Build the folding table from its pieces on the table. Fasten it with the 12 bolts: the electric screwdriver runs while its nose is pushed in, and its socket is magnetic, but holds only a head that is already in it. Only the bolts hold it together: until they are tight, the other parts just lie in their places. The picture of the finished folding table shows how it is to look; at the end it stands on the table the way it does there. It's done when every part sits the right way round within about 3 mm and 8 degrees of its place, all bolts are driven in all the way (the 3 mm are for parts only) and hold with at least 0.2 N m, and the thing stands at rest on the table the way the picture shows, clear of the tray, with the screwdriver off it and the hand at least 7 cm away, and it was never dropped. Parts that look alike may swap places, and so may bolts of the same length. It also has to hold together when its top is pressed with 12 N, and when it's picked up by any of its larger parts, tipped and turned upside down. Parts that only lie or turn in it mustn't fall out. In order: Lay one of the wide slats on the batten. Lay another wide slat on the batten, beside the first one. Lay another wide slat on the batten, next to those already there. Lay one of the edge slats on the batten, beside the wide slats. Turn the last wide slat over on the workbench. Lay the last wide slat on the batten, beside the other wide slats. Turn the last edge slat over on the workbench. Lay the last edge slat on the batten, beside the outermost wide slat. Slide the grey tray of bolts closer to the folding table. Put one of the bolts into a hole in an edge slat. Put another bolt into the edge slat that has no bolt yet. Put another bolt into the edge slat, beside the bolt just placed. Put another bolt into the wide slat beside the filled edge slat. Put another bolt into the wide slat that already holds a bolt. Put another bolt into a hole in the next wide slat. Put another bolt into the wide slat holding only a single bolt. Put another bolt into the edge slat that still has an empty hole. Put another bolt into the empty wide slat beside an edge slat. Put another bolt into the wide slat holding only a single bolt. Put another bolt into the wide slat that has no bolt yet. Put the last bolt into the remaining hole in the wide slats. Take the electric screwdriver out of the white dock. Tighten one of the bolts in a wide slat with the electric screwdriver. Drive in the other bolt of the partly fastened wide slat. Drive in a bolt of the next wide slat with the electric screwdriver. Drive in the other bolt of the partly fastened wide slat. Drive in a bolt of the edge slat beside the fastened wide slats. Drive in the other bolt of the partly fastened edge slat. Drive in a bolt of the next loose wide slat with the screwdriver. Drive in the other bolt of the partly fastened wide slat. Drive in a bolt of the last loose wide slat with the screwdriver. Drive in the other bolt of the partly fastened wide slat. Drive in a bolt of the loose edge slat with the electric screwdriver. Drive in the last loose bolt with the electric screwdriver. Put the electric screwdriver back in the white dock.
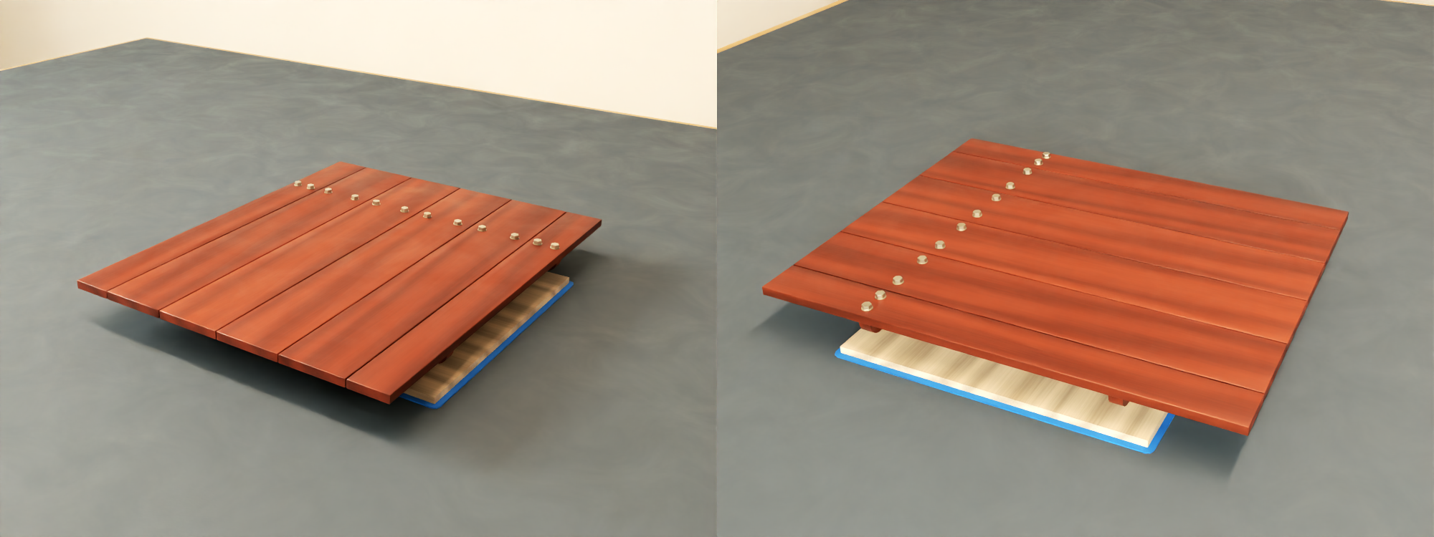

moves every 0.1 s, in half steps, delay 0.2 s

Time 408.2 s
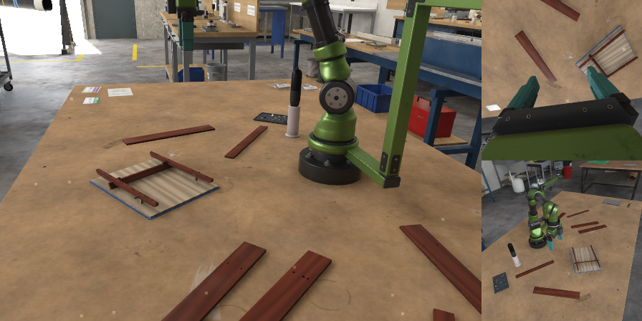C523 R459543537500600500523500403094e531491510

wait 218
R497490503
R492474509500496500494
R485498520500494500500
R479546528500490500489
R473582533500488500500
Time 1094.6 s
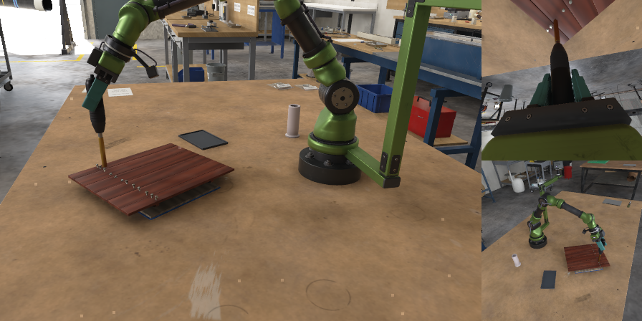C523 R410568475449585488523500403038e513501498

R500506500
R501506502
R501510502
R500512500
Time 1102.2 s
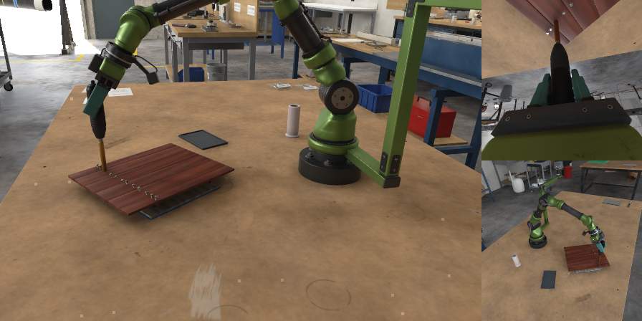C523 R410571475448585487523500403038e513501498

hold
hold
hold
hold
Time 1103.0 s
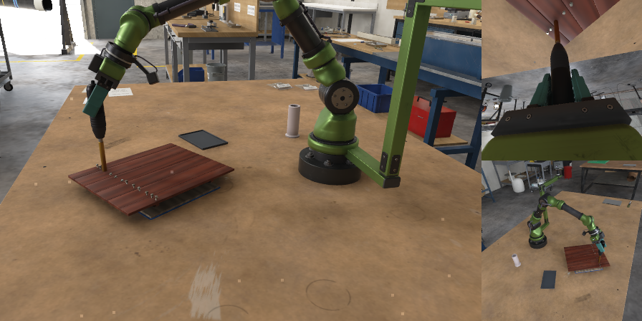C523 R410571475448585487523500403038e513501498

hold
hold
hold
hold
hold
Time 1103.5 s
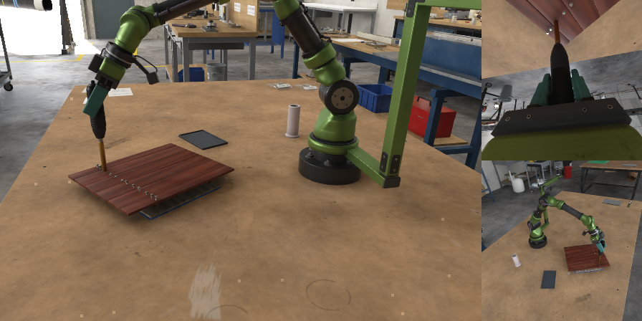C523 R410571475448585487523500403038e513501498

hold
hold
hold
hold
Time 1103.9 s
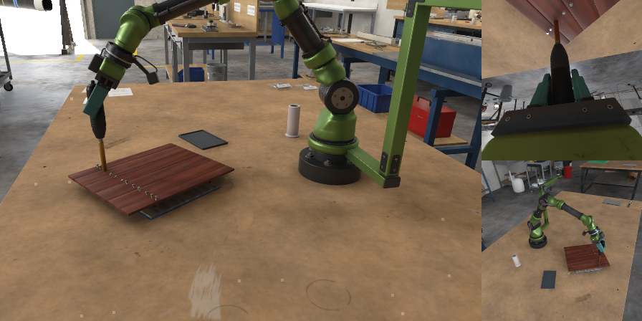C523 R410571475448585487523500403038e513501498

hold
hold
hold
hold
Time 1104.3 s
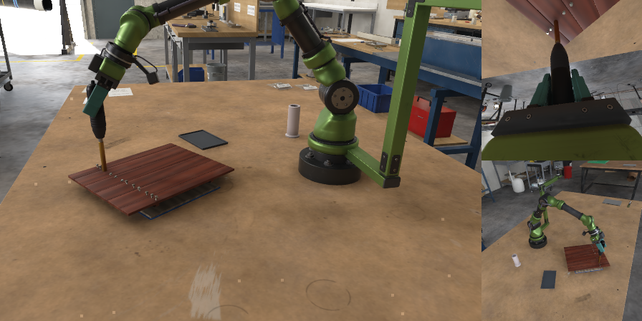C523 R410571475448585487523500403038e513501498

hold
hold
hold
hold
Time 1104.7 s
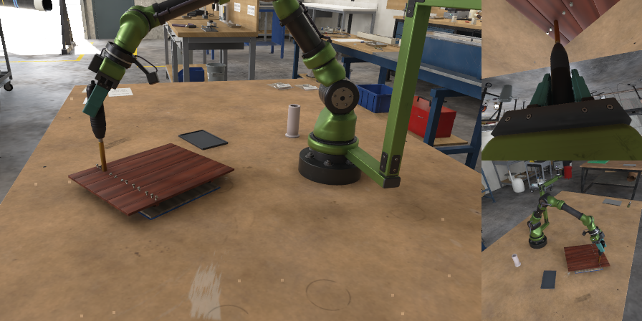C523 R410571475448585487523500403038e513501498

hold
R501504502
R501492502
R498480501
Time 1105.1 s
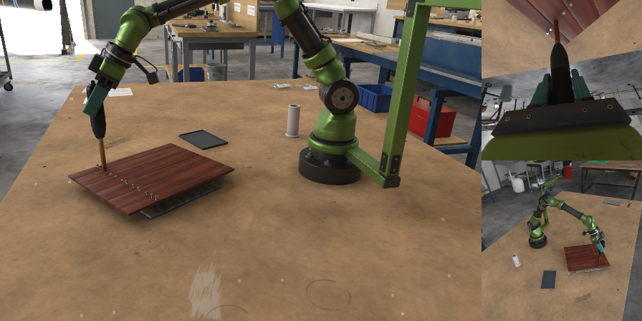C523 R410571475448585487523500403038e513501498

R494470505
R489472509501500502500
R484492516503500503500
R486504514503500503500
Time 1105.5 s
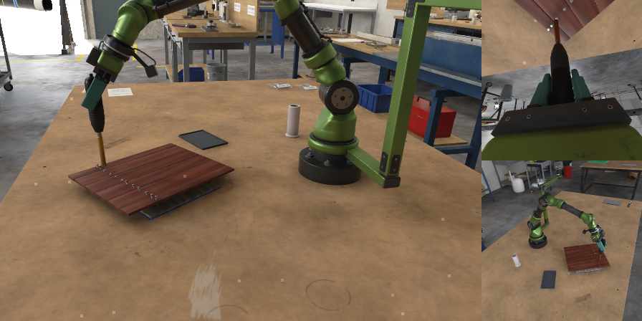C523 R409567476449585488523500403038e513501498

R494506508
R500506500
R502506499
R502506499
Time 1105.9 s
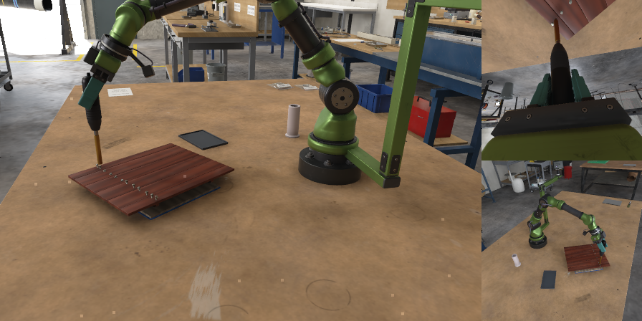C523 R407567478447584489523502403038e511502499

R500504500
R500504500
R500506500
R502508499
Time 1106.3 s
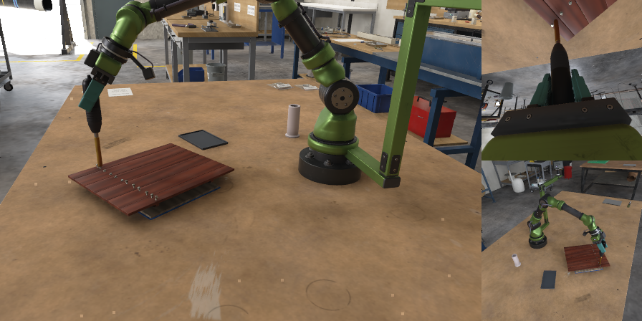C523 R407569478447584489523502403038e511502499

R502506499
R500508500
R500510500
hold
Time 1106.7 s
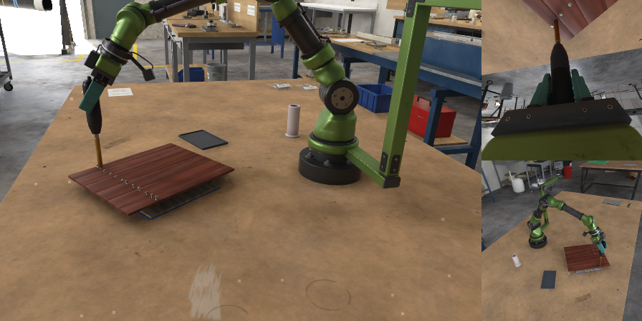C523 R407569478447584489523501403038e511502499

R501510502
R501510502
hold
hold
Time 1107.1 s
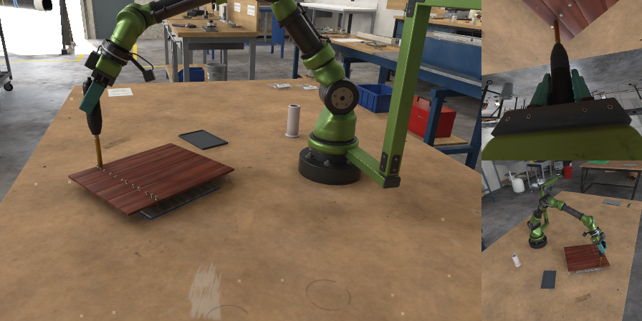C523 R407570478447584489523502403038e511502499

hold
hold
hold
hold
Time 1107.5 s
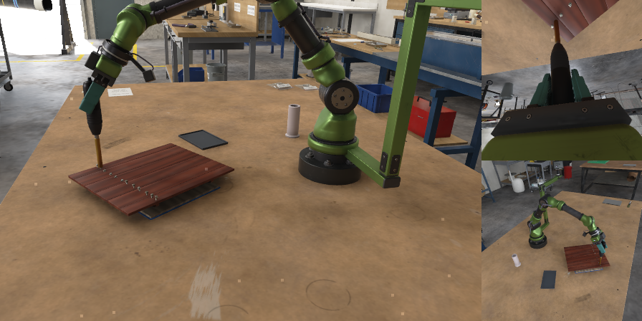C523 R407570478447584489523501403038e511502499

R500510500
R500512500
hold
hold
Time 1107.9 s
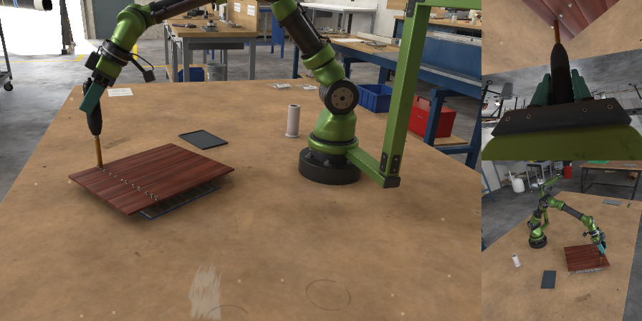C523 R407570478447584489523502403038e511502499

R501510502
hold
hold
hold
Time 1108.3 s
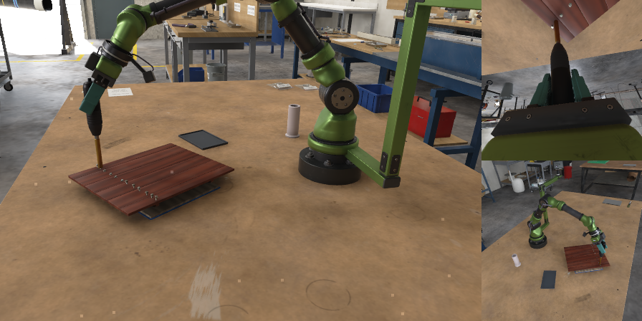C523 R407570478447584489523502403038e511502499

hold
R501510502
hold
R500510500
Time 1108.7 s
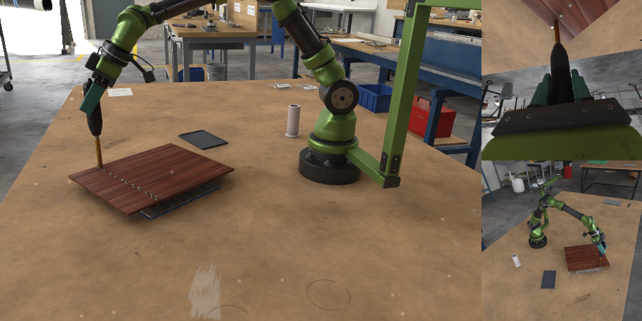C523 R407570478447584489523501403038e511502499

hold
hold
hold
R500510500
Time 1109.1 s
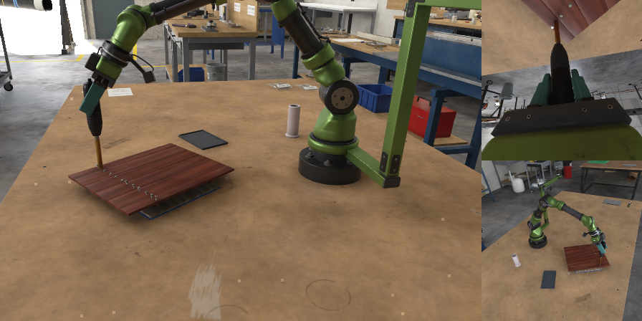C523 R407570478447584489523502403038e511502499

hold
hold
R501510502
hold
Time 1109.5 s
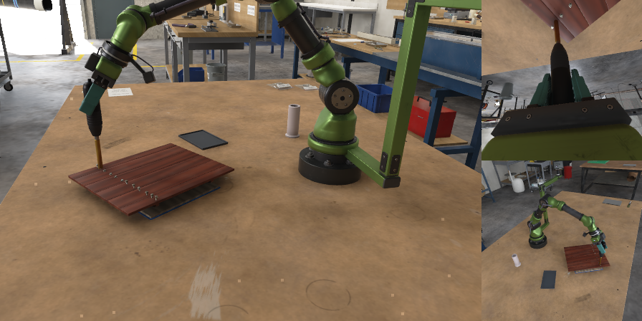C523 R407571477447584489523502403038e511502499

R500510503
hold
R500510503
hold
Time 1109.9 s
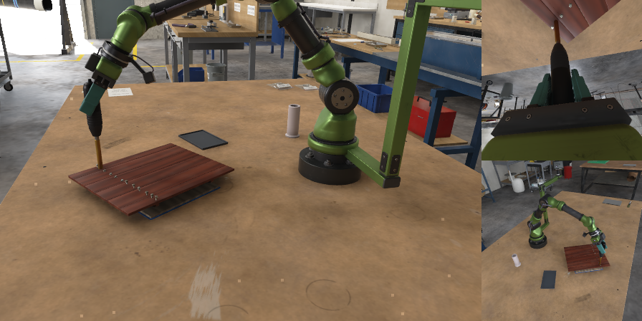C523 R407571478447584488523501403038e511502499

R501512502
hold
hold
R500510500
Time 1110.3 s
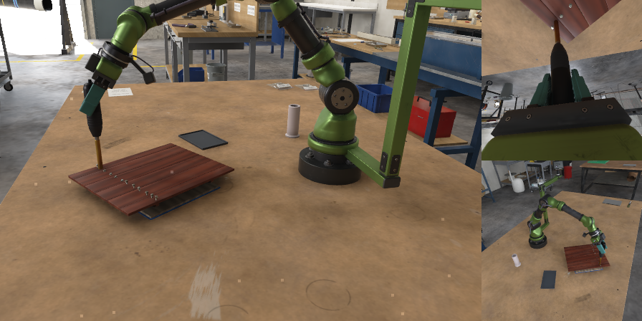C523 R407571478447584488523501403038e511502499

hold
R498512501
hold
R501512502
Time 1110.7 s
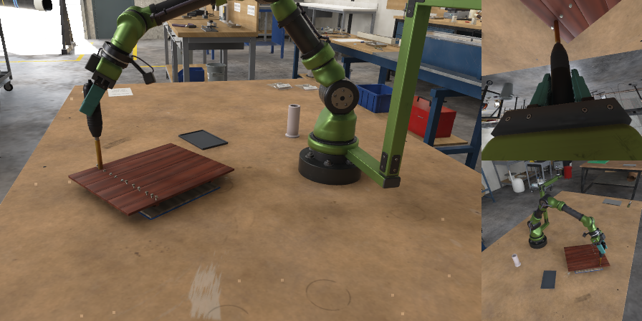C523 R407571478447584489523502403038e511502499

hold
R501510502
hold
hold
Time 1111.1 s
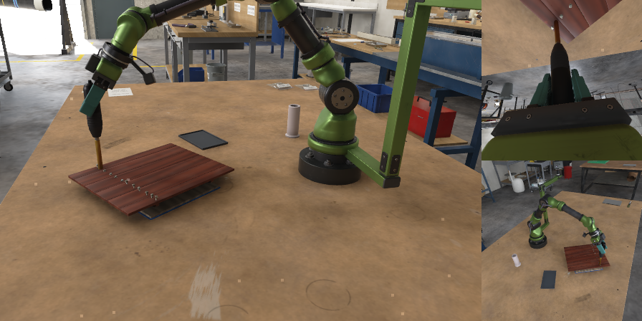C523 R407571478447584489523502403038e511502499

hold
hold
hold
hold
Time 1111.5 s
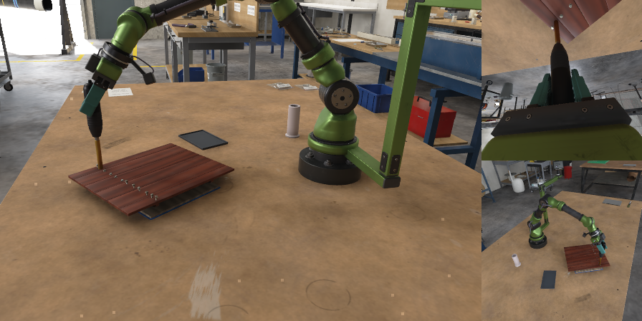C523 R407571478447584488523501403038e511502499

hold
hold
hold
R501510502
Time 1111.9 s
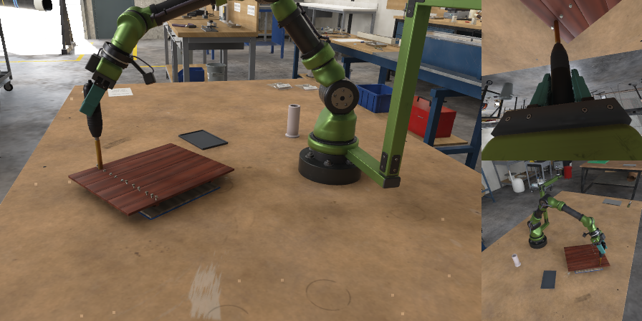C523 R407571478447584488523501403038e511502499

R501498502
R500484503
R497478505
R493470511
R489482512
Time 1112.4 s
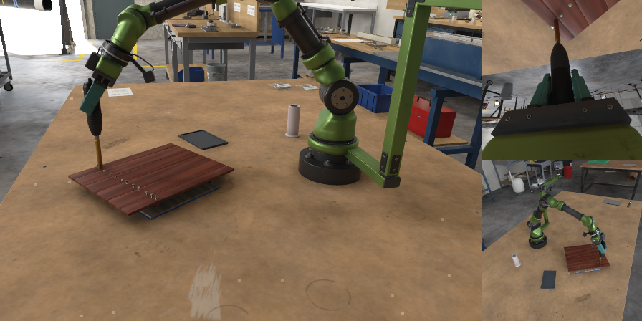C523 R407570478447584488523501403038e511502499

R486498511
R491506508
R498506504
R501504502
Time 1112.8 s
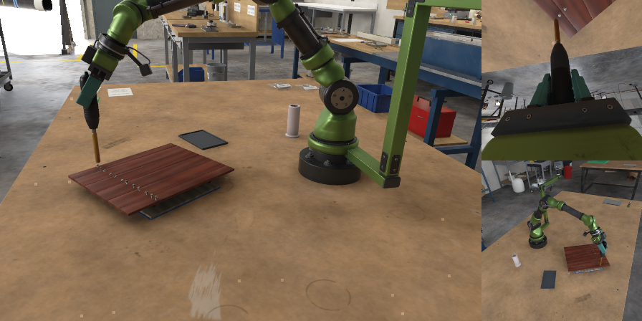C523 R404567480447584489523502403038e510503500

R500504500
R502506499
R502506499
R502510499
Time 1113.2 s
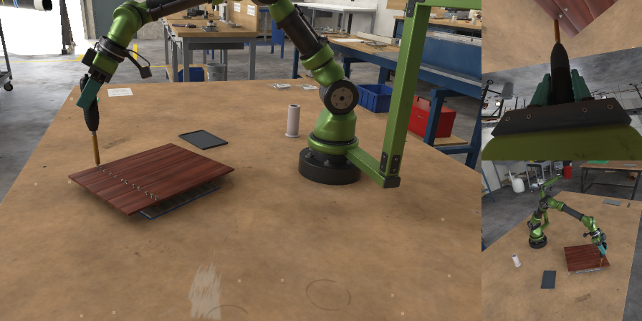C523 R404568480447584489523502403038e510503500

R499512498
R499512498
R500512500
R500512500
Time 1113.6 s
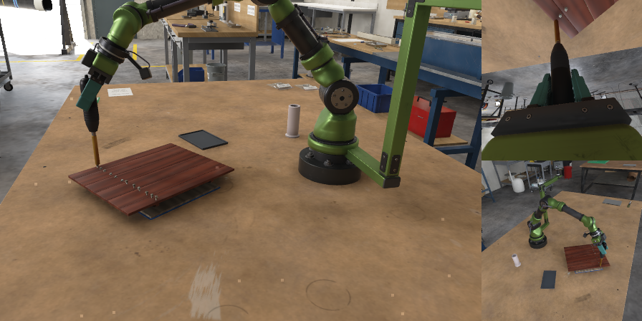C523 R404569480447584489523502403038e510503500

R498514501
R500514500
R501514502
hold
